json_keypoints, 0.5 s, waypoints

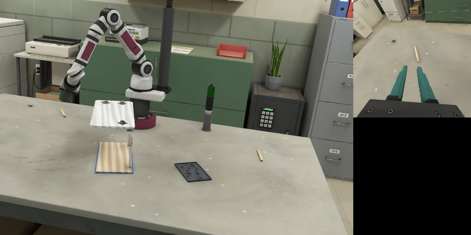R 144 -328 125, -55 -48 -68, -38 87 -31, 26. Camera 1778 473 669, -94 -15 -32, -19 98 9
{"arm": {"points": [210.6, -270.0, 206.0, 153.0, -348.2, 131.8, 135.3, -307.8, 117.4]}}

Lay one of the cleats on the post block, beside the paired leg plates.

{"arm": {"points": [149.8, -304.1, 114.6, 84.0, -380.9, 45.9, 56.7, -343.5, 45.9]}}
